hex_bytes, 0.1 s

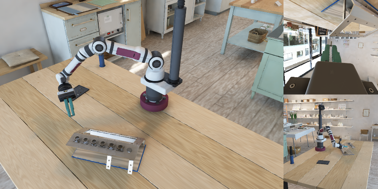R -341 708 815, 36 29 -89, 93 -7 36, 6. Camera 850, 0 59 81, 100 0 0

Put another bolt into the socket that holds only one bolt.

7A97F28FC7AD71E7C4EE5
